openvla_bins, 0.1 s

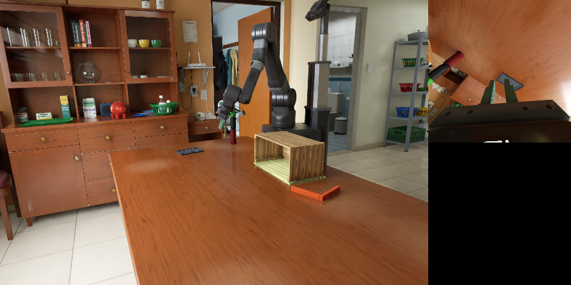R 42 -92 1549, -21 69 69, -44 57 -70, 20. Base. Camera 1210, -3 -97 -23

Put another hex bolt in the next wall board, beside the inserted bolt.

112 131 137 132 130 142 46 128 128 128
